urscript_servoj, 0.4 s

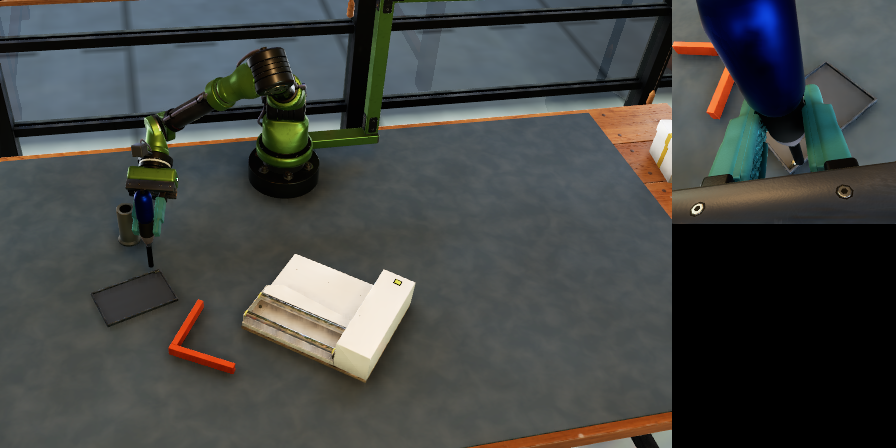R joints 13 44 -69 133 84 104 11, 275 -330 129, 85 -22 -48, -25 -97 0, 29. Camera 1477 -307 1243, -70 21 -68, 23 97 7
servoj([0.2266, 0.7740, -1.2110, 2.3242, 1.4637, 1.8101, 0.1958])
rq_move(175)

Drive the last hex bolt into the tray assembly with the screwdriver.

servoj([0.3007, 0.7874, -1.1276, 2.3008, 1.4041, 1.8620, 0.0957])
rq_move(255)
